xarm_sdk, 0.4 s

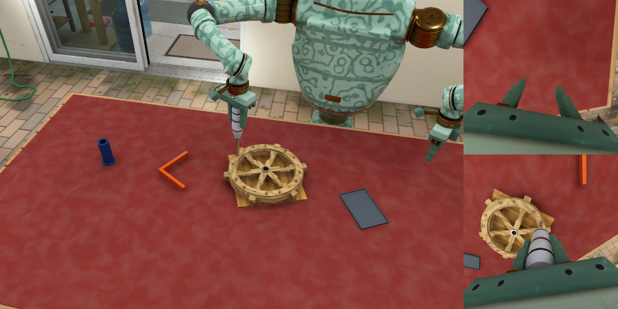R 485 -252 200, 0 0 -100, -34 -94 0, 37. L 311 363 131, 0 0 -100, -95 30 0, 60. Base. Camera 1419 131 985, -67 -29 -68, -39 92 -1
right.set_servo_cartesian([484.9, -251.9, 200.1, -179.9, -0.2, -19.9])
right.set_gripper_position(283)
left.set_servo_cartesian([310.7, 363.2, 130.6, 179.7, 0.1, -107.4])
left.set_gripper_position(465)
base.move(0.0, 0.0, 0.0)

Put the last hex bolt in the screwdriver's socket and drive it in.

right.set_servo_cartesian([484.7, -254.6, 201.6, -179.6, -0.4, -19.8])
right.set_gripper_position(208)
left.set_servo_cartesian([310.4, 363.2, 130.6, 179.7, 0.1, -107.4])
